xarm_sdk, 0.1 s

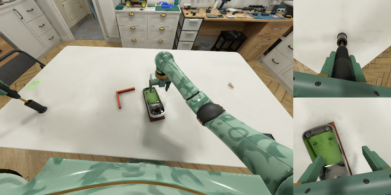R 547 -42 838, 1 1 -100, 21 -98 -1, 90. L 394 677 965, 0 0 -100, -87 -50 0, 30. Base. Camera 158 6 1311, 57 4 -82, 7 -100 0
right.set_servo_cartesian([546.5, -41.8, 838.0, -179.7, -0.8, 11.9])
right.set_gripper_position(692)
left.set_servo_cartesian([393.7, 677.3, 964.7, 179.9, -0.1, -60.2])
left.set_gripper_position(235)
base.move(0.0, 0.0, 0.0)

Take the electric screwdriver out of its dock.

right.set_servo_cartesian([525.4, -93.2, 840.8, -179.9, -0.2, 6.1])
left.set_servo_cartesian([395.5, 668.5, 1015.1, 180.0, -0.2, -60.2])
left.set_gripper_position(113)
base.move(0.0, -0.1, 0.0)
